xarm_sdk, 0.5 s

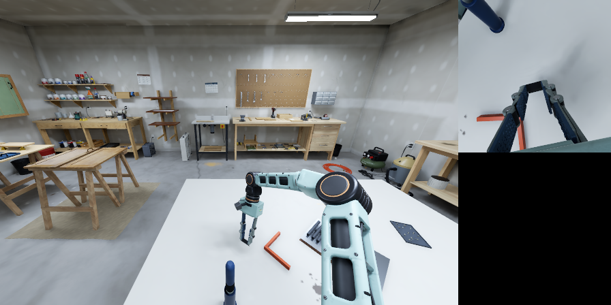R 530 54 86, -27 13 -95, 64 76 -8, 31. Base. Camera 13 135 721, 93 0 -37, 0 -100 0
arm.set_servo_cartesian([529.7, 54.0, 86.0, -175.4, -17.0, 138.4])
arm.set_gripper_position(191)
base.move(0.0, 0.0, 0.0)

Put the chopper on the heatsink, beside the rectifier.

arm.set_servo_cartesian([538.3, 58.5, 104.0, -174.6, 4.0, 136.0])
arm.set_gripper_position(137)
base.move(-0.1, 0.2, 0.0)
